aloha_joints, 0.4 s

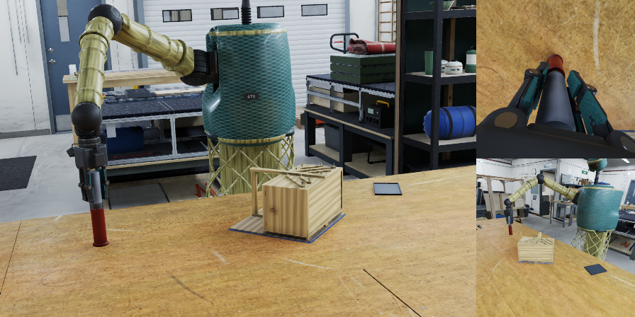R joints 122 34 14 75 -38 -52 -41, 857 -503 157, 0 0 -100, -69 72 0, 33. Torso joints 673. Base. Camera 2517 -99 626, -97 1 -22, 3 100 -5
[2.127, 0.588, 0.238, 1.305, -0.661, -0.910, -0.710, 0.29, 0.673, 0.000, 0.000, 0.000]

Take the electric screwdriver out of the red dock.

[2.148, 0.588, 0.234, 1.311, -0.658, -0.923, -0.710, 0.20, 0.673, 0.000, 0.000, 0.000]
